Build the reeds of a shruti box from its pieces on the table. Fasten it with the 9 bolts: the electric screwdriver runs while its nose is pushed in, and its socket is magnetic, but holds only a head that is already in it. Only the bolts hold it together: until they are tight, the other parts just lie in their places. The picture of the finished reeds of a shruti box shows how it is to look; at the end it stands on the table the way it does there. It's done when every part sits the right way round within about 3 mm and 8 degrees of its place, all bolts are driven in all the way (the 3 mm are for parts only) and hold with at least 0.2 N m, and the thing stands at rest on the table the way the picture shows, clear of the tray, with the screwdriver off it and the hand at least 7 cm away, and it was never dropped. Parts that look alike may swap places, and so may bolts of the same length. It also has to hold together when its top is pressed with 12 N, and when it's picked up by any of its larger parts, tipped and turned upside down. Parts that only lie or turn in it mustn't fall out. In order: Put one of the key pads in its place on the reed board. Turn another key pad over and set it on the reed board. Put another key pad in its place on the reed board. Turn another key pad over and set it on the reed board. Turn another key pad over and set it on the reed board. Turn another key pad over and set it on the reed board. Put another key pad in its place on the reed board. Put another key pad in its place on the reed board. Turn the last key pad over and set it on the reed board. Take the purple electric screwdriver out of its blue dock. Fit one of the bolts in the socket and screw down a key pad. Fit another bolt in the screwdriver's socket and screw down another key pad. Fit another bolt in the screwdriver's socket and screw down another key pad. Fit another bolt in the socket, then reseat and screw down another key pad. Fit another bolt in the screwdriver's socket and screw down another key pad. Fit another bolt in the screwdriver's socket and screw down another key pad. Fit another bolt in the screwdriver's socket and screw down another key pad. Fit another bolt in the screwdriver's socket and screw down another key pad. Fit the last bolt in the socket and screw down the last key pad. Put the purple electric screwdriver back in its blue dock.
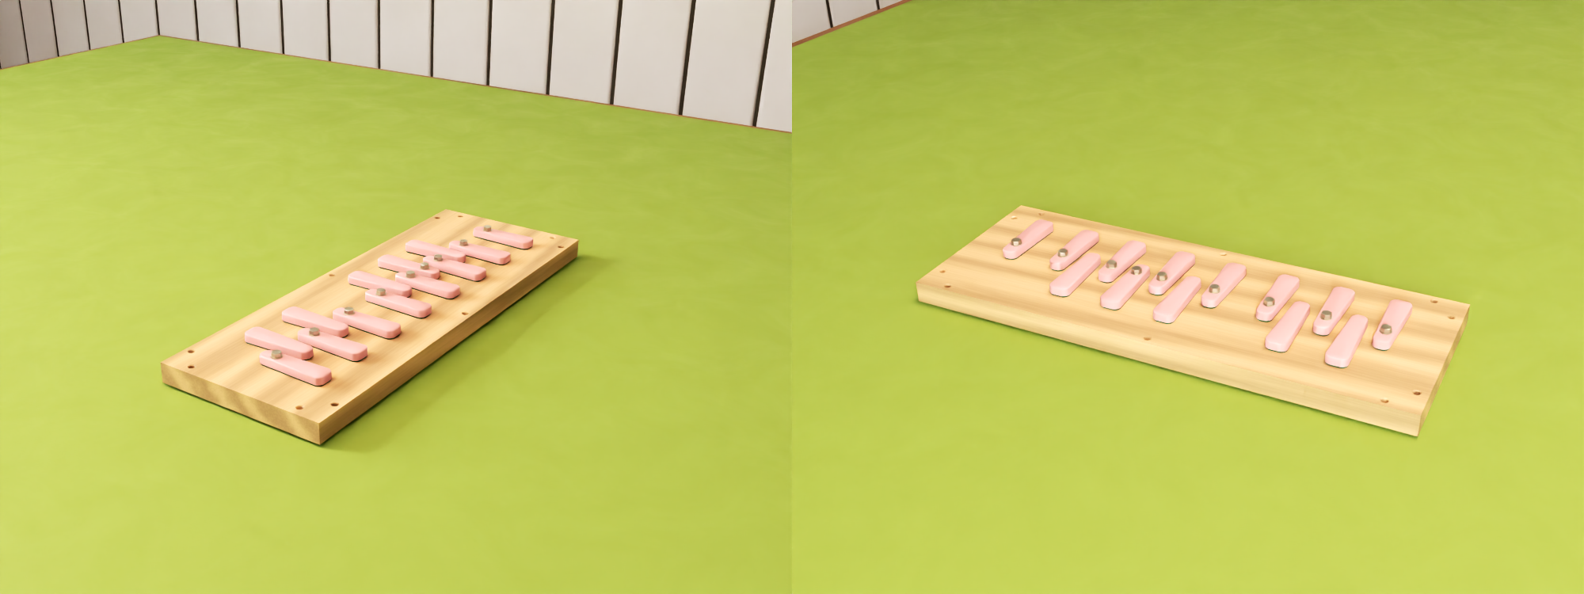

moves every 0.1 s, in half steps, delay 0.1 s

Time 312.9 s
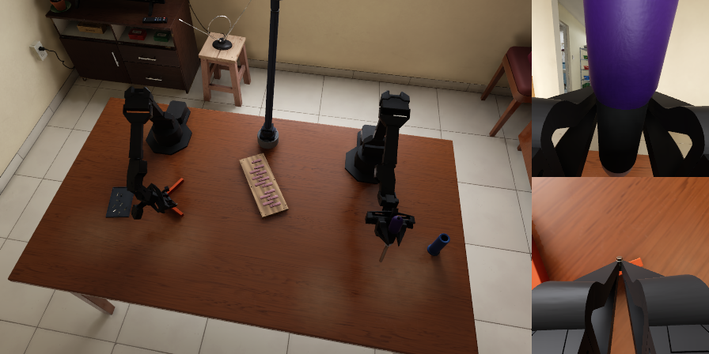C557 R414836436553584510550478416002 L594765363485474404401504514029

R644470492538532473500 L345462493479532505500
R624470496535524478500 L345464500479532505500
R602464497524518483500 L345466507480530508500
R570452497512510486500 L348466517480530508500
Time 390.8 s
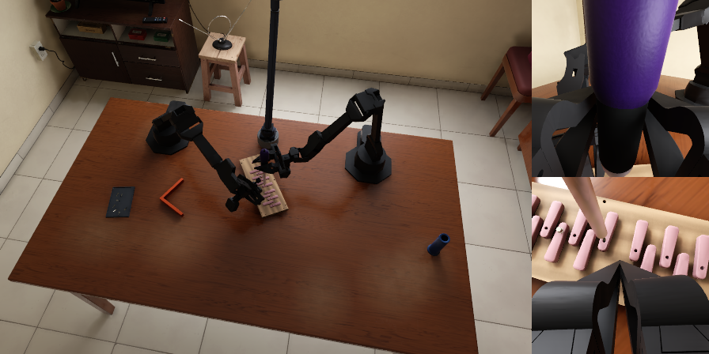C557 R497842457546582533563496423000 L490798462404495473473505596029

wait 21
R511492502497498498500
L498478503
hold
hold
hold
hold
hold
hold
L497478505
L495476504
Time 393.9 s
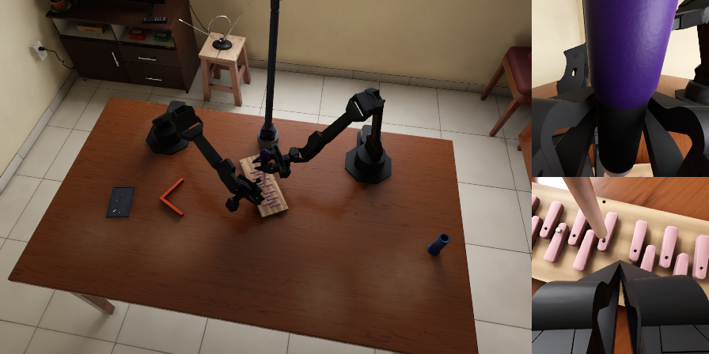C557 R497842457546582533564496423000 L490798462404496473473505596029

L492474504
L489472505
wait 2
L491468503
hold
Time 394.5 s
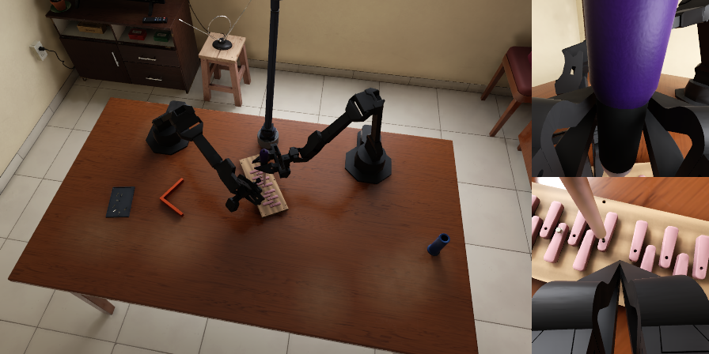C557 R497842457546582533564496423000 L490798463404496473473505596029

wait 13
L492470502
L492472502
hold
L493472503
L493474503
hold
hold
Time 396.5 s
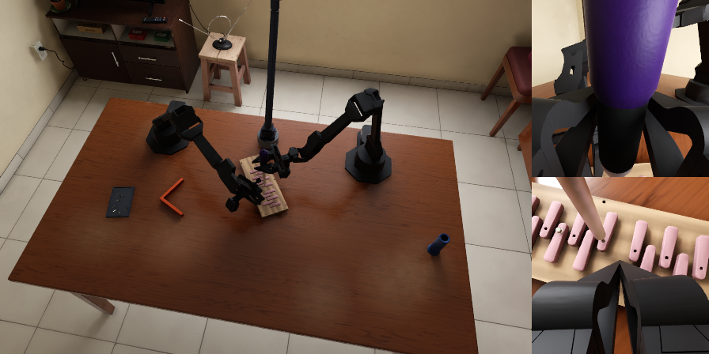C557 R497842457546582533564496423000 L489799463404496473473505596029

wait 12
L493470500
L491470499
L489472498
L489470495
hold
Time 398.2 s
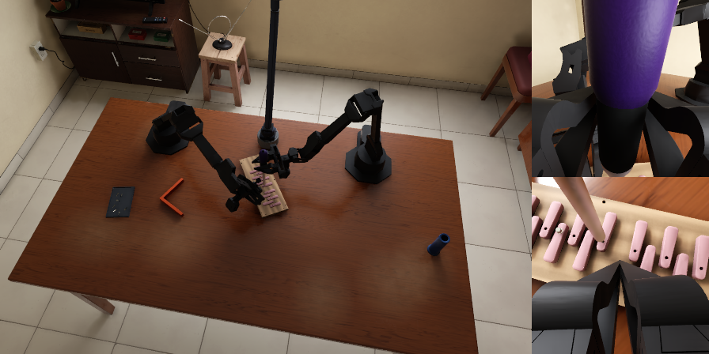C557 R497842457546582533564496423000 L489799463404496474473505596029

L492468494498500511500
hold
hold
hold
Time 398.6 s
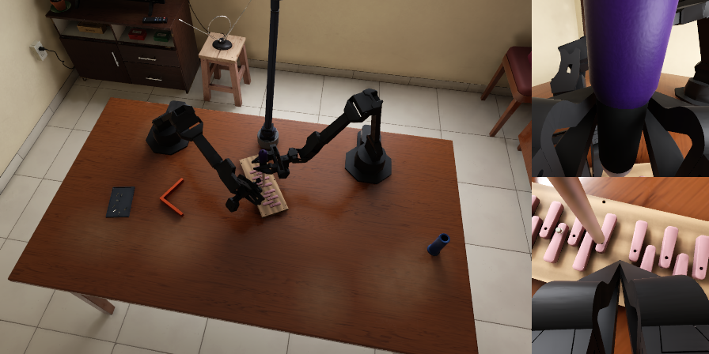C557 R497842457546582533564496423000 L489800463404496474474505596029

hold
hold
hold
hold
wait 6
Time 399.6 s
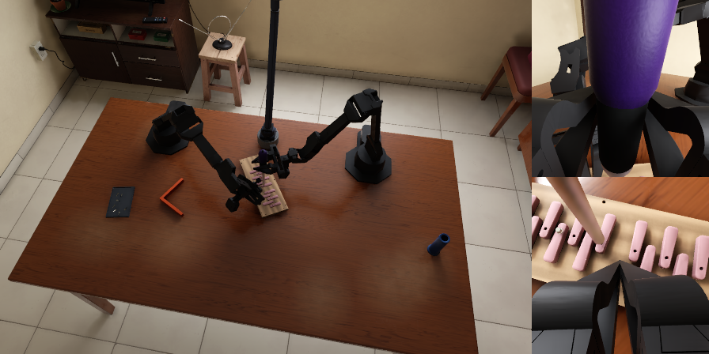C557 R497842457546582533564496423000 L489800463404496474474505596029

hold
L496466492
hold
L497464491
L497462491
L500466493
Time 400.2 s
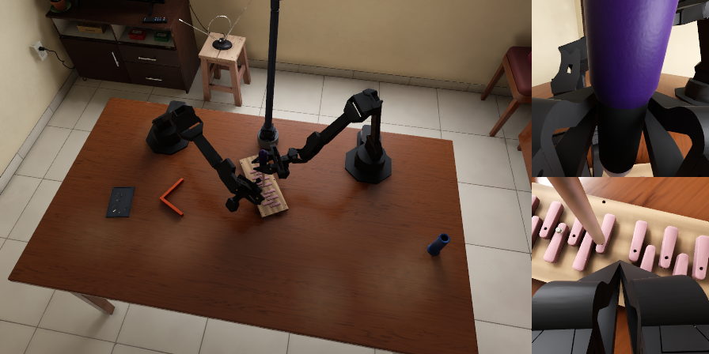C557 R497842457546582533564496423000 L489799462403496474474505596029

L502474497
L504480498
L504488501
L504492501
